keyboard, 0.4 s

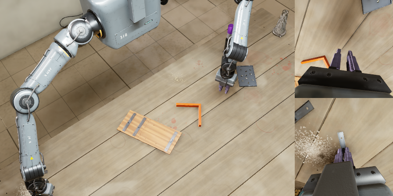R -567 1545 555, 0 100 0, 99 0 -12, 10. L 296 1460 1073, 0 100 0, 87 0 -49, 22. Base. Camera 1563, -6 81 58, 100 7 0

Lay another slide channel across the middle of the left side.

R> r4 x10
